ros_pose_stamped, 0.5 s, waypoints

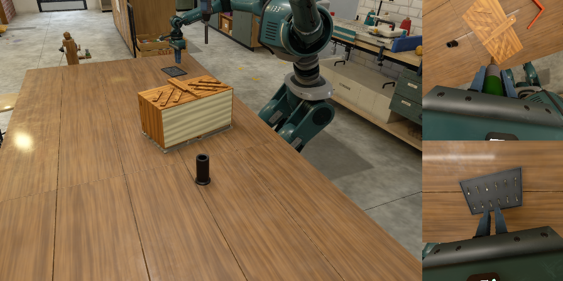R 504 -433 823, 0 1 -100, 46 -89 -1, 11. L 410 270 1217, 0 0 -100, -34 -94 0, 31. Base. Camera 505 1301 1373, -9 -84 -53, -99 11 0
right_pose: {position: {x: 0.5041, y: -0.4335, z: 0.8226}, orientation: {x: -0.971, y: -0.239, z: -0.003, w: 0.004}}
right_gripper: {position: 0.0110}
left_pose: {position: {x: 0.4099, y: 0.2702, z: 1.2167}, orientation: {x: -0.985, y: 0.173, z: -0.002, w: 0.000}}
left_gripper: {position: 0.0311}
base: {forward: 0.0000, left: 0.0000, turn_left: 0.000}

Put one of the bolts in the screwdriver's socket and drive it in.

right_pose: {position: {x: 0.5075, y: -0.4388, z: 0.8136}, orientation: {x: -0.973, y: -0.231, z: -0.002, w: 0.000}}
left_pose: {position: {x: 0.4096, y: 0.2702, z: 1.2175}, orientation: {x: -0.985, y: 0.172, z: -0.001, w: 0.001}}
left_gripper: {position: 0.0015}
